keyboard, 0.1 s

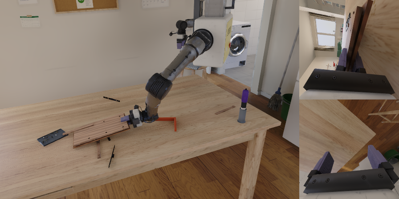R 248 454 1974, 0 100 0, 41 0 91, 94. L -187 703 1184, -98 17 -14, 17 99 2, 15. Base. Camera 763, -2 43 90, 100 4 0

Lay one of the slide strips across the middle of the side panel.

L> d7 w2 x15
